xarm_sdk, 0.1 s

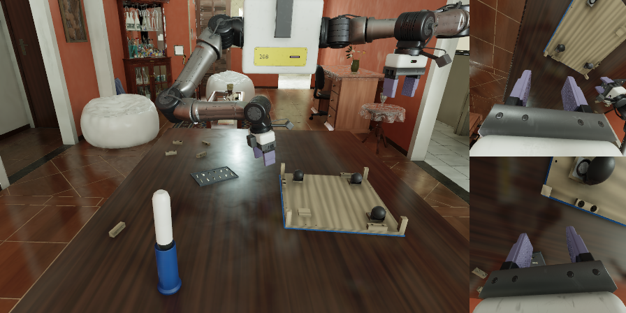R 389 -74 83, -8 18 -98, 91 41 0, 61. L 453 299 320, 0 -1 -100, 26 -97 1, 55. Base. Camera 1294 -165 466, -92 -1 -39, -1 100 1
right.set_servo_cartesian([388.5, -73.6, 82.9, -179.8, -11.2, 113.9])
right.set_gripper_position(549)
left.set_servo_cartesian([452.9, 298.7, 320.2, 179.7, 0.2, 14.9])
left.set_gripper_position(500)
base.move(0.0, 0.0, 0.0)

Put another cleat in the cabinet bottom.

right.set_servo_cartesian([359.8, -106.0, 86.5, -179.7, -17.9, 128.9])
right.set_gripper_position(521)
left.set_servo_cartesian([452.7, 298.6, 320.0, 179.8, 0.2, 14.9])
base.move(-0.1, 0.1, 0.0)
